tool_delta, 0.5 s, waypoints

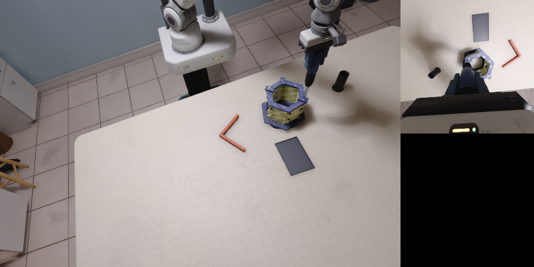R 266 618 601, 1 100 -4, -97 0 -25, 34. Base. Camera 937, -15 85 51, 98 17 0

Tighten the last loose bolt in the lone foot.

R500500508501500500486 B500500500
